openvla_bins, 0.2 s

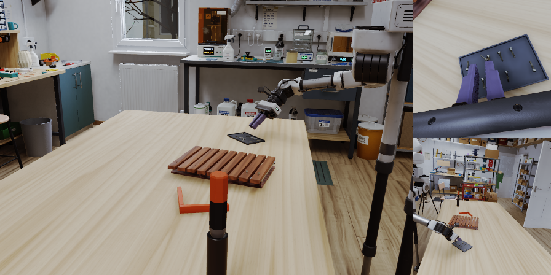R 200 -52 1656, -67 73 -15, -43 -21 88, 12. Base. Camera 494, 1 -96 -29

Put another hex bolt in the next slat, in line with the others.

133 120 143 141 122 115 27 128 128 128
